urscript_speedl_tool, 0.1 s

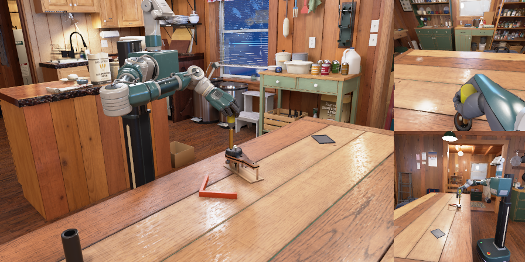R 142 328 1229, 49 80 33, 55 0 -83, 0, tips 13 40 123, 22 47 124, 7 47 122, -10 44 56, -22 42 51. Base. Camera 558, -1 30 95, 100 4 0

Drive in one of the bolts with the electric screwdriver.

speedl(in_tool([-0.002, 0.002, 0.004, 0.00, 0.00, 0.00]), a=5)
rq_move(255)
set_thumb([0.000, 0.000, 0.000])
set_index([0.000, 0.000, 0.000])
set_middle([0.000, 0.000, 0.000])
set_ring([0.000, 0.000, 0.000])
set_little([0.000, 0.000, 0.000])
set_base([0.000, 0.000, 0.00])
